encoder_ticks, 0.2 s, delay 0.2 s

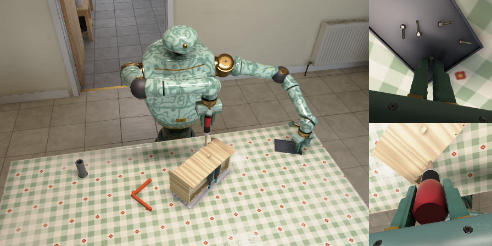R joints 121 0 -92 84 -104 110 48, 425 75 327, 1 0 -100, 1 -100 0, 36. L joints 65 80 -86 69 -105 72 165, 389 624 15, -1 0 -100, -29 96 0, 9. Torso joints 288. Base. Camera 1487 -243 1318, -73 14 -67, 18 98 1
3424,2042,1006,3006,859,3302,2597,36,2792,2955,1073,2835,857,2865,3923,9,288,0,0,2048

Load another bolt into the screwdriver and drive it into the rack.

3417,2042,1004,3008,857,3298,2601,0,2792,2953,1074,2834,856,2866,3923,0,288,0,0,2048
